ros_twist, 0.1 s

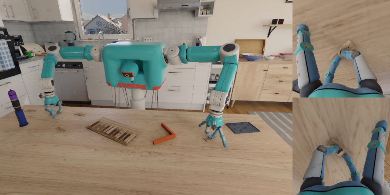R 348 -487 18, -4 -4 -100, -67 74 0, 22, tips 0 -18 123, 93 0 112, 0 18 123, -96 0 108. L 349 530 17, 1 -1 -100, 61 -79 1, 4, tips 0 9 123, 90 0 114, 0 -8 124, -91 0 113. Base. Camera 1090 404 535, -88 -27 -40, -28 96 -2

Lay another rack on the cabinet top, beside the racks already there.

right_twist: {linear: {x: 0.000, y: 0.000, z: 0.000}, angular: {x: 0.00, y: 0.00, z: 0.00}}
right_gripper: {position: 0.014}
right_thumb: {thumb_x: 0.000, thumb_y: 0.030, thumb_z: 0.000}
right_index: {index_x: 0.000, index_y: 0.000, index_z: 0.000}
right_middle: {middle_x: 0.000, middle_y: -0.030, middle_z: 0.000}
right_ring: {ring_x: 0.000, ring_y: 0.000, ring_z: 0.000}
left_twist: {linear: {x: 0.004, y: -0.010, z: 0.022}, angular: {x: 0.00, y: 0.00, z: 0.00}}
left_gripper: {position: 0.000}
left_thumb: {thumb_x: 0.000, thumb_y: 0.000, thumb_z: 0.000}
left_index: {index_x: 0.000, index_y: 0.000, index_z: 0.000}
left_middle: {middle_x: 0.000, middle_y: 0.000, middle_z: 0.000}
left_ring: {ring_x: 0.016, ring_y: 0.000, ring_z: 0.016}
cmd_vel: {linear: {x: 0.000, y: 0.000}, angular: {z: 0.00}}
